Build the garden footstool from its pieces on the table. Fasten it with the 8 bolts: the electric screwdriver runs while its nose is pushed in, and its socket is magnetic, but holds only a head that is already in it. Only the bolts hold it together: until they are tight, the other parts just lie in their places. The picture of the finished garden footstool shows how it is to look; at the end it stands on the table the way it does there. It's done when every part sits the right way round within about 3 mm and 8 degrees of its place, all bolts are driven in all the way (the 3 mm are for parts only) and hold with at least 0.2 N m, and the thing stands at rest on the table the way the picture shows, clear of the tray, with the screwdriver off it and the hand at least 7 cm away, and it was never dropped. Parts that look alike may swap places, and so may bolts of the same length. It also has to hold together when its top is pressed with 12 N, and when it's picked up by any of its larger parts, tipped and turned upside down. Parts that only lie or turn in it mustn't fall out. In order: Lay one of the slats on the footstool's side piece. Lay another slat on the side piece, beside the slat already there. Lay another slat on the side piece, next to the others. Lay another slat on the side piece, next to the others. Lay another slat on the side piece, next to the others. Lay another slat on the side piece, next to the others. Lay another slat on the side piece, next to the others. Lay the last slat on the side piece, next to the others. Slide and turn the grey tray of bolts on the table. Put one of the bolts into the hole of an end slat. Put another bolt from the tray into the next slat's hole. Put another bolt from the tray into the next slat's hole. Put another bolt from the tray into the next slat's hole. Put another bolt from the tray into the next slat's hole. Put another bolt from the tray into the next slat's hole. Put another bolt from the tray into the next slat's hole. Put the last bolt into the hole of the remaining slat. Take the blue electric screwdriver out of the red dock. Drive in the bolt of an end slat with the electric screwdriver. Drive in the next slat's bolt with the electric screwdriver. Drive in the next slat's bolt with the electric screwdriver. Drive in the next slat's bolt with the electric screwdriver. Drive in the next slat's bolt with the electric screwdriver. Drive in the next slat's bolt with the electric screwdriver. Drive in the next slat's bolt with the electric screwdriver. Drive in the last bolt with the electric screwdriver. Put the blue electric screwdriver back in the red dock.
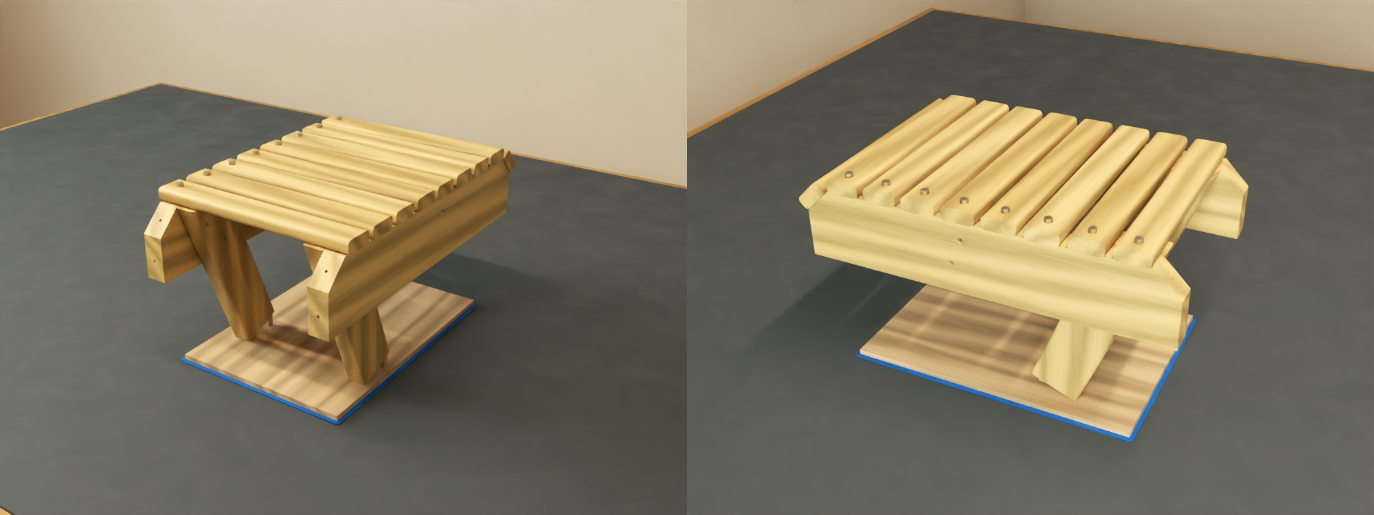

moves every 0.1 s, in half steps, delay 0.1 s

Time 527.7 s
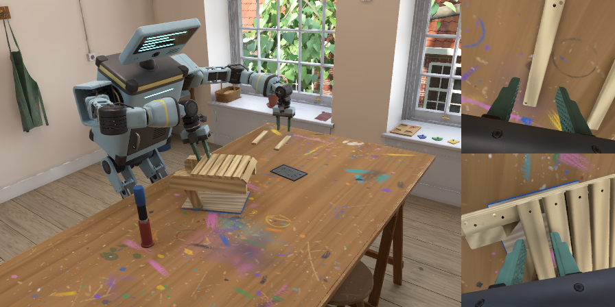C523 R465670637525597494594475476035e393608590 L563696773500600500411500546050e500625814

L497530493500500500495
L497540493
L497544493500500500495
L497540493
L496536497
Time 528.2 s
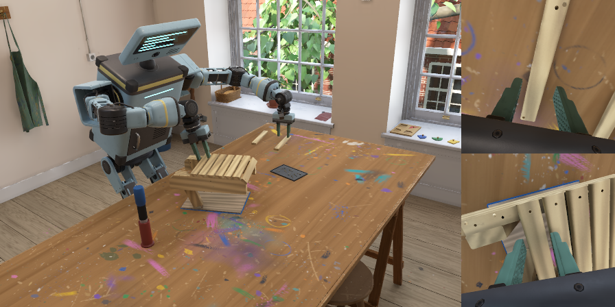C523 R465670637525597494594475476035e393608590 L562707771499600500411499546044e501628812

L500528500
L500522500
L500516498
L500510498500500500503
hold
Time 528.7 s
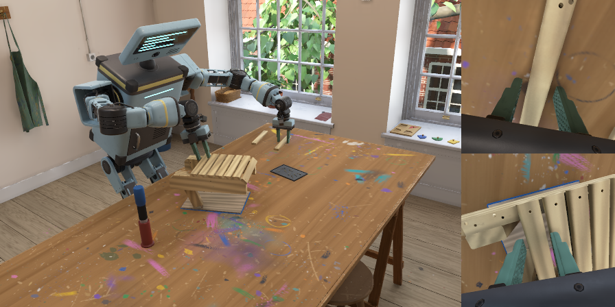C523 R465670637525597494594475476035e393608590 L562712771499600500411500546044e502631810

hold
L500500500500500500460
L500500500500500500460
L500500500500500500460
L500500500500500500467
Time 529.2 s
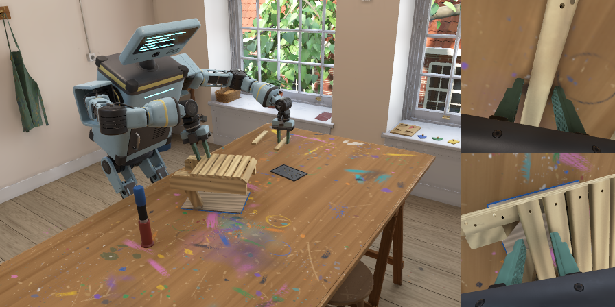C523 R465670637525597494594475476035e393608590 L562713771499600500411500546028e502631810

hold
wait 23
R500496500 L500494500
R498490500 L500488500
R500482502500500498500 L496480499498502500500
R500476502505498495500 L490472498496502501500
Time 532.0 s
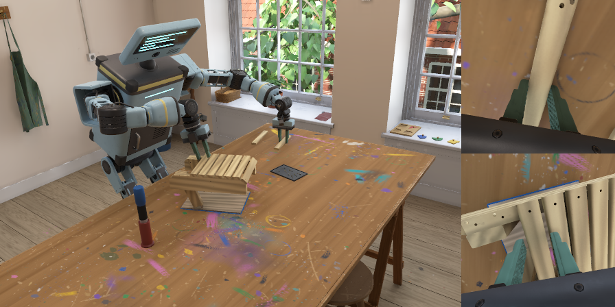C523 R465668637525597494594474476035e393607590 L562710771500600500411500546027e501630811

R501472504512496492500e478490489 L479460492489504504500
R505468507516496489504 L468454485482506507500
R504470509521496486500 L454452476476508507500
R504470511526494481500 L444450466472510509500
R504474513528494481500 L435454458469512512500
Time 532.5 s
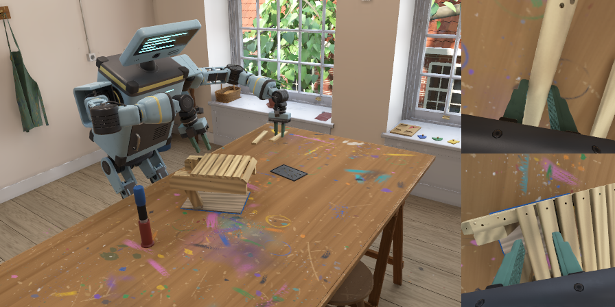C523 R466660639535593509591468475039e384608586 L553699767495599485414503551027e496622820

R507474514530494482500 L433454448467512512500
R509472514531494480500 L431454439465512511500
R509470516529494479505 L430454433467512512500
R507470518528492481500 L431456427467512512500
R507470518528492481500 L433458419467512512500
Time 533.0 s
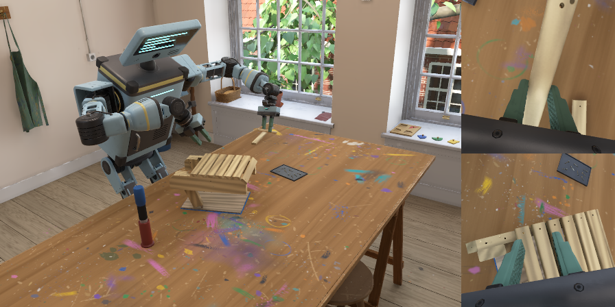C523 R467652643550579536586459470044e374615583 L534687751482589457419512558027e491616825

R507470518529494479500 L435460416467512510500
R508470520531494480500e474526497 L435460416469512510500
R508472520531494480500 L437462418471512511500
R510472520529494479500 L437462416471510511500
R510474522528494481505 L440464414469510510500
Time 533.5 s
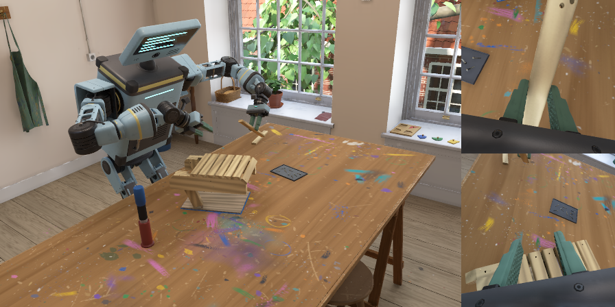C523 R470643649561552560579452462044e368624583 L515675726467569435425522562027e492617824

R508472522528494481500 L441462410469510510500
R508476520529494479500 L446462412472510509500e527526469
R511478518531494480497 L451462410472510509500
R513480519530492482500 L453460409469510510500
R513484519528492481500 L451460409469512510500
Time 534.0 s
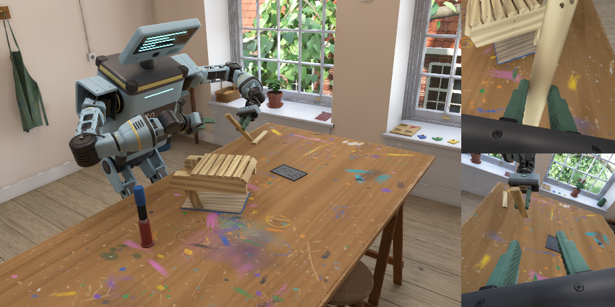C523 R473637654563522574573450453046e367638586 L500664701455545423429533561027e500626814

R514486519524496482500 L457458408470510508500e534542442
R516490524522496484500 L462456407469510510500
R515494526516496489500 L470454408467512510500
R518498524509498494500 L475454409467512510500
R514500519505500497500 L480458418469510510500
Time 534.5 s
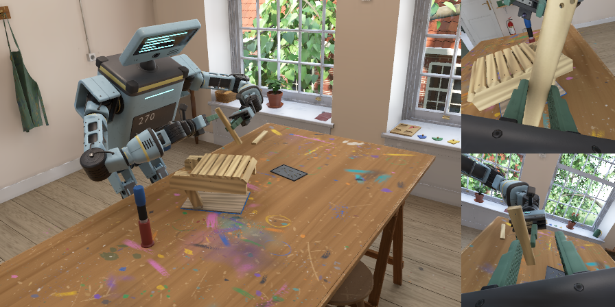C523 R477634661562501579568450447046e373652592 L490652675443516420432545558027e508640795

R509498514 L485464432474508509500
R505498507 L491474453480506506500
L495484473487504505500
L499492485
hold
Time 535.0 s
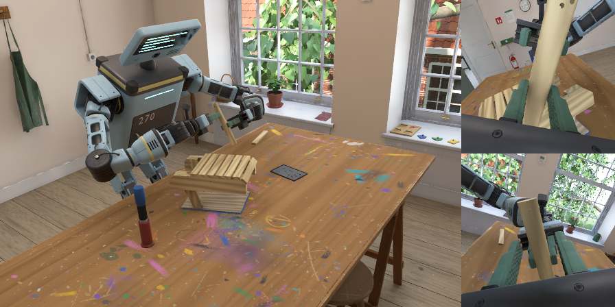C523 R478634662562500579568450446046e375652592 L487646663438500422432550554027e509649782

L500498500
hold
hold
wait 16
R502500502
R503500505500500500503
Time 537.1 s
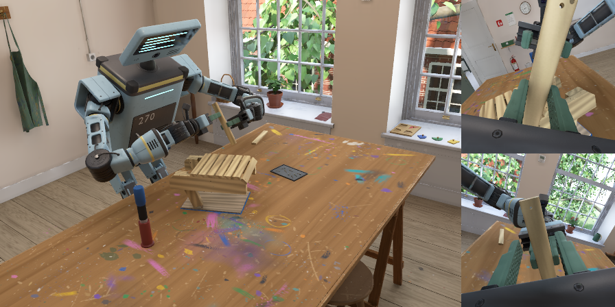C523 R478634663562500579568450446046e375652592 L487646663438500422432550554027e509649782

R508498510
R511498515500500500494
R513500517
R513500519
R511498516
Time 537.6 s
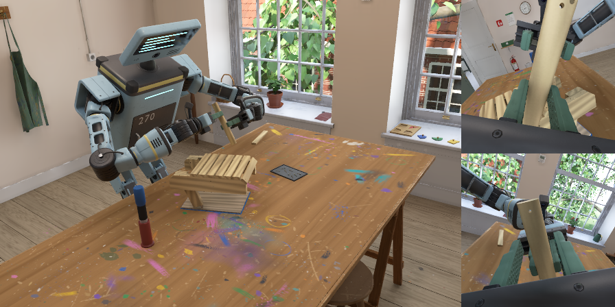C523 R482633667562500579568450446043e379652593 L487646663438500422432550554027e509649782

R509498514
R506500511
R503500507
hold
hold
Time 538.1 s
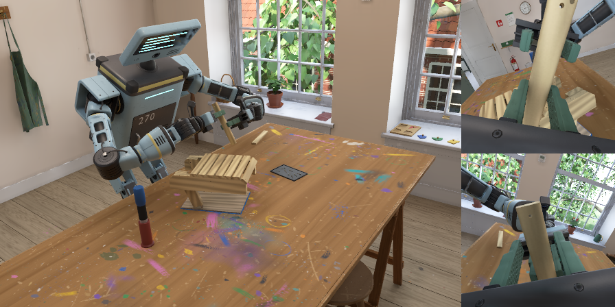C523 R483633669562500579568450446043e381651594 L487646663438500422432550554027e509649782

R500500500500500500460
R500500500500500500460
R500500500500500500460
R500500500
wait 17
L500500500500500500523
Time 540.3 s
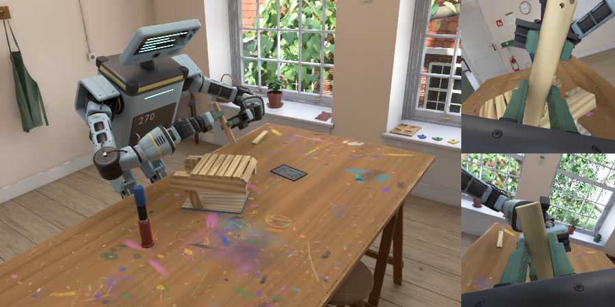C523 R483633669562500579568450446027e381651594 L487646663438500422432550554027e509649782

hold
hold
hold
R500500498
R497500495e495492493 L503500505
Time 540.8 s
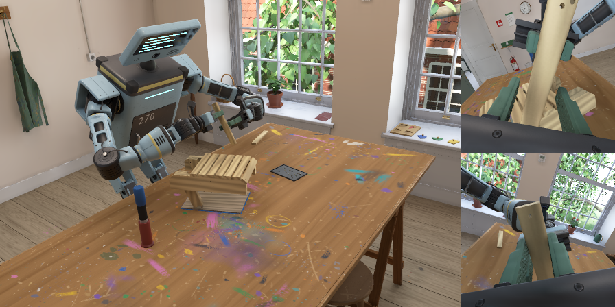C523 R483633669562500579568450446027e381651594 L487646663438500422432550554050e509649782

R494500491498500502500 L508500510e500492508
R489498485493500505500 L515500517
R485496483490500508500 L520500524
R482494478483500513500 L524504533506498499500
R480492478478500518500 L529506540513496496500
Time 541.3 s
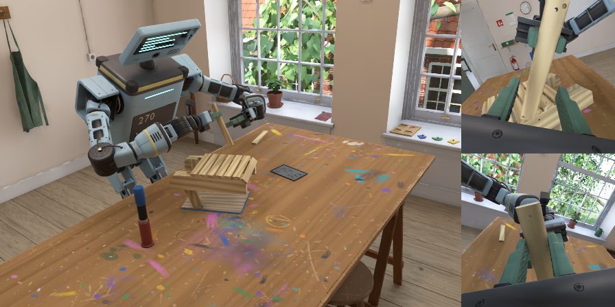C523 R480633664562510578571450450027e378641589 L492646669438502421432549554050e508646787

R478494477475502522500 L529508547520492494500
R476498477473502523500 L530512553524490493500
R477502475473500523500 L531514559528490491500
R477506475473500523500 L532516566531488490500
R477510475471502523500 L532518572533488490500
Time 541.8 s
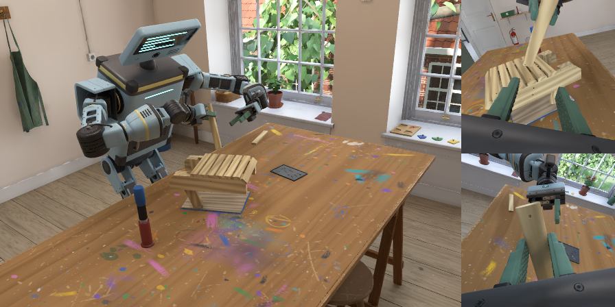C523 R473633658557541571581455461027e374621584 L501649684447525419430541558050e506634802

R475514474471502525500 L532522582532488492500
R475518474473500525500 L529526589532488492500
R475520474473500523500 L528526595533488490500
R477524475471502523500 L527530597531488490500
R477526475471502523500 L527532599530488492500
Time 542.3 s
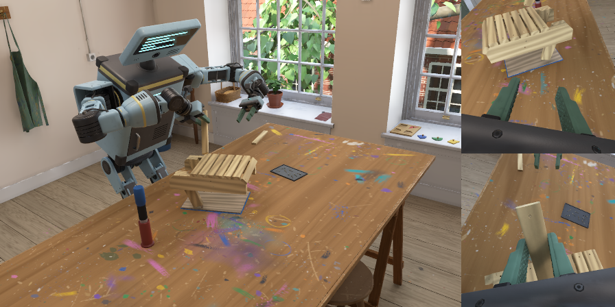C523 R466639650544573553590467472027e374609584 L510657712462556426425528560050e497620819

R478530477473502523500e515462507 L527532599532490492500
R478534479473500525500 L529532600533490490500
R478536479473500525500 L525534599531488490500
R480534480471502523500 L523534597531488490500
R481542482473502523500 L520540594532488492500
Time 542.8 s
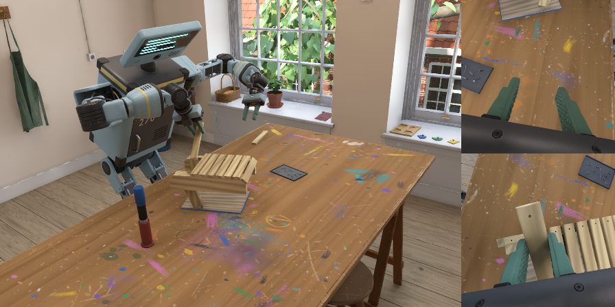C523 R459649644525592530596481478027e380601586 L517667740475578443420517558050e485610830

R483544482473500523500 L522540594532488492500
R485546485473500523500 L521542590532488492500e474480517
R487546485473502523500 L518542585533488490500
R492548488476502520500 L515544578531488490500
R491552494478500516500 L510550571532488492500
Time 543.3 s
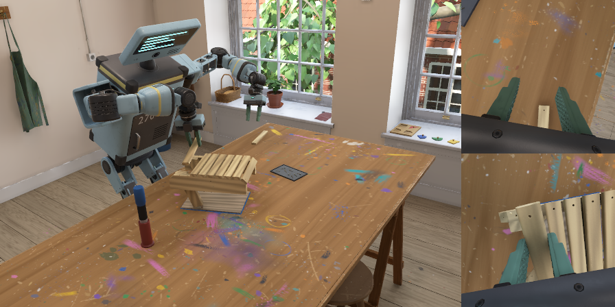C523 R456662640505600507598496479027e390597591 L521678763488593466415507551050e478604834

R495542495485500511500 L512544562533488490500
R496536497490500508500 L510542553533488490500
R498526500 L506544542530488492500
R500516500 L506546532528490491500
L504540521524492493500
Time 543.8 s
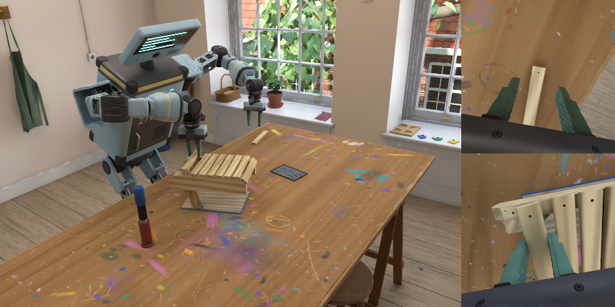C523 R455669640500600500598500480027e396599593 L523690775497600491410501544050e479603833

R500502500 L504534513517494495500
L503524507509496498500
L502516502504498499500
hold
hold
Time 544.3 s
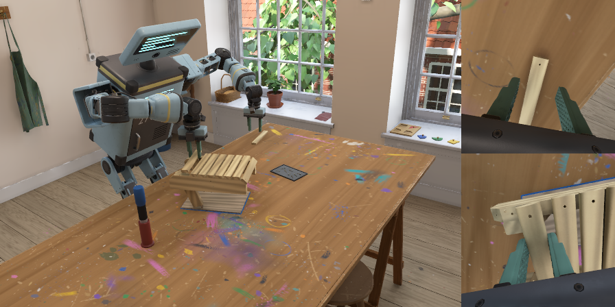C523 R455669640500600500598500480027e396599593 L524696777500600500409500541050e483606831

hold
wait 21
R500502500
R500504500
R498508500
R498510500
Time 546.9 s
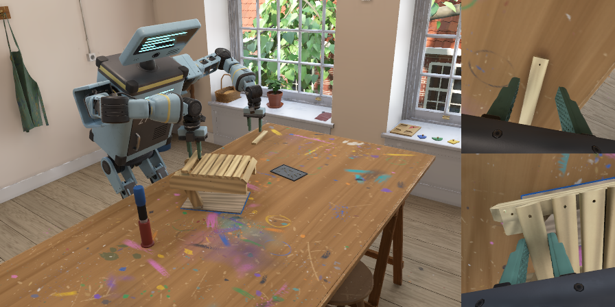C523 R455671640500600500598500480027e396600593 L524695777500600500409500541050e483606831

R500510500
R500508500
R500506500
R500504500
R500502500500500500514
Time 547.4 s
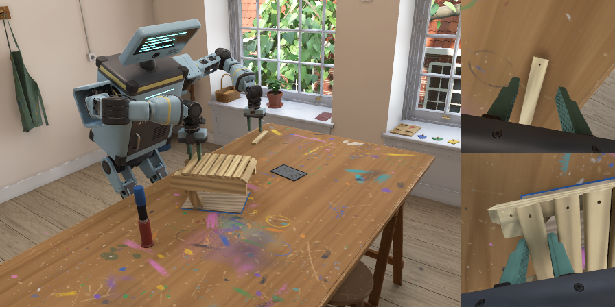C523 R455673640500600500598500480027e396601593 L524695777500600500409500541050e483606831

R500500500500500500504
hold
hold
R500500500499502496500
R500498502498502489500
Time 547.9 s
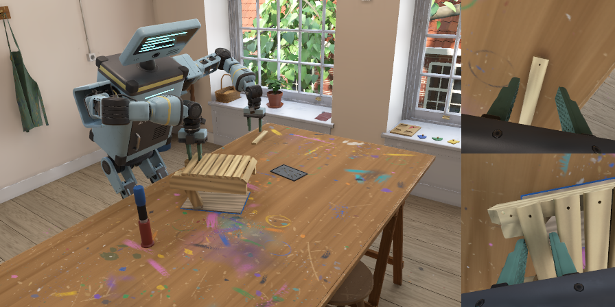C523 R455673640503600500598497479031e396601593 L524695777500600500409500541050e483606831

R500496502495502483500
R500494498493504474500
R500494500493504474500
R502494500496504479500
R504496499497502485503
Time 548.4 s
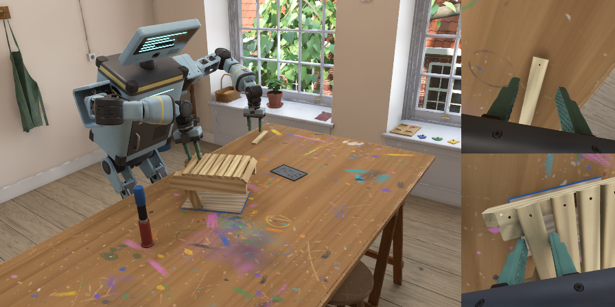C523 R455671640522597494595477477031e390600590 L524695777500600500409500541050e483606831

R504498499
R507500497
R509500498
R506500499
R504500499
